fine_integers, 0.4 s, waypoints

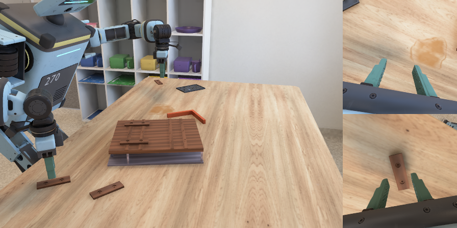R 360 -448 809, 0 0 -100, -60 80 0, 46. L 479 330 912, -1 0 -100, 18 -98 0, 54. Base. Camera 893 -1074 1286, -24 90 -38, 97 25 -1
36001,-44789,80905,9941,-29785,-34,4615,47879,32972,91152,-31276,-2882,115,5441,0,0,0

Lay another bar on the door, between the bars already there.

35934,-44691,77238,9902,-29820,-23,4615,47864,32961,91147,-31276,-2885,108,5441,0,0,0
